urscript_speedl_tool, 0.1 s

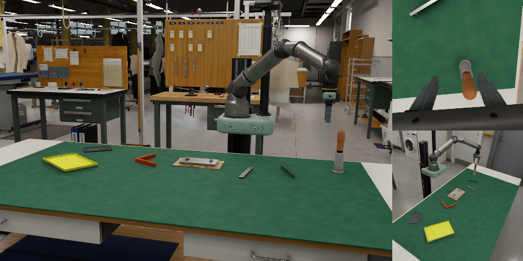R 594 281 1717, 1 100 -1, 26 1 97, 60. Base. Camera 532, 0 20 98, 100 -1 0

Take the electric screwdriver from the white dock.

speedl(in_tool([-0.140, 0.042, -0.010, 0.00, 0.00, 0.00]), a=5)
rq_move(116)
set_base([0.000, 0.000, 0.00])
